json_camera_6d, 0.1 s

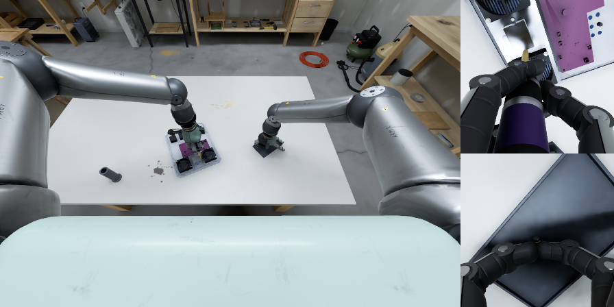R 198 -46 885, 8 31 95, 99 7 -11, 0, tips 0 -8 129, 23 98 133, 0 7 131, -23 103 129. L -155 -42 731, 3 43 90, 0 -90 43, 24, tips 0 8 144, 23 -2 147, 0 -33 146, -23 10 140. Base. Head 0 60. Camera 751, 0 -50 -87
{"right": {"position": [0.198, -0.046, 0.885], "rotation": [0.096, -0.947, 0.306, 0.992, 0.065, -0.108], "gripper": 0.000, "thumb": [0.000, -0.008, 0.129], "index": [0.023, 0.098, 0.133], "middle": [0.000, 0.007, 0.131], "ring": [-0.023, 0.103, 0.129]}, "left": {"position": [-0.155, -0.042, 0.731], "rotation": [-1.000, 0.009, 0.027, 0.003, -0.900, 0.435], "gripper": 0.024, "thumb": [0.000, 0.008, 0.144], "index": [0.023, -0.002, 0.147], "middle": [0.000, -0.033, 0.146], "ring": [-0.023, 0.010, 0.140]}, "base": [0.000, 0.000, 0.000], "head": [-0.002, 1.049]}

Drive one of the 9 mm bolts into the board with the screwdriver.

{"right": {"position": [0.200, -0.045, 0.886], "rotation": [0.095, -0.947, 0.307, 0.992, 0.064, -0.110], "gripper": 0.001, "thumb": [0.000, -0.006, 0.126], "index": [0.023, 0.098, 0.133], "middle": [0.000, -0.001, 0.126], "ring": [-0.023, 0.097, 0.134]}, "left": {"position": [-0.154, -0.042, 0.731], "rotation": [-1.000, 0.009, 0.026, 0.003, -0.900, 0.436], "gripper": 0.009, "thumb": [0.000, -0.009, 0.135], "index": [0.023, -0.001, 0.146], "middle": [0.000, -0.006, 0.138], "ring": [-0.023, 0.011, 0.140]}, "base": [0.000, 0.000, 0.000], "head": [-0.002, 1.049]}
